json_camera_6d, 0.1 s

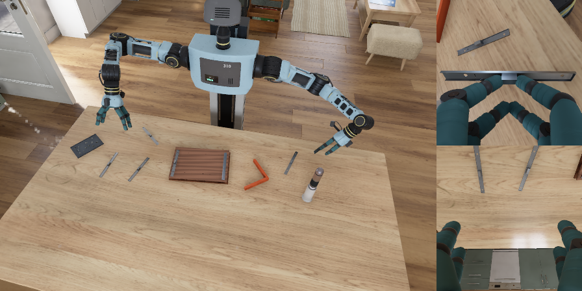R -456 -95 1223, -10 91 39, 98 17 -15, 112, tips 19 -66 131, 19 66 131, -19 66 131, -19 -66 131. L 528 22 1379, -52 57 64, 62 -26 74, 13, tips 18 15 131, 19 -15 131, -19 -6 130, -19 6 130. Base. Camera 1166, -1 -64 -77
{"right": {"position": [-0.456, -0.095, 1.223], "rotation": [0.200, -0.370, 0.907, 0.975, 0.167, -0.147], "gripper": 0.112, "thumb": [0.019, -0.066, 0.131], "index": [0.019, 0.066, 0.131], "middle": [-0.019, 0.066, 0.131], "ring": [-0.019, -0.066, 0.131]}, "left": {"position": [0.528, 0.022, 1.379], "rotation": [-0.585, -0.782, 0.216, 0.621, -0.261, 0.739], "gripper": 0.013, "thumb": [0.018, 0.015, 0.131], "index": [0.019, -0.015, 0.131], "middle": [-0.019, -0.006, 0.130], "ring": [-0.019, 0.006, 0.130]}, "base": [0.000, 0.000, 0.000]}

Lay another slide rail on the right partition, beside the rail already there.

{"right": {"position": [-0.457, -0.095, 1.223], "rotation": [0.200, -0.371, 0.907, 0.975, 0.166, -0.147], "gripper": 0.112, "thumb": [0.019, -0.066, 0.131], "index": [0.019, 0.066, 0.131], "middle": [-0.019, 0.066, 0.131], "ring": [-0.019, -0.066, 0.131]}, "left": {"position": [0.457, 0.013, 1.376], "rotation": [-0.561, -0.828, 0.010, 0.566, -0.374, 0.735], "gripper": 0.000, "thumb": [0.018, 0.008, 0.129], "index": [0.019, -0.004, 0.127], "middle": [-0.019, 0.002, 0.126], "ring": [-0.019, -0.002, 0.126]}, "base": [0.000, 0.000, 0.000]}
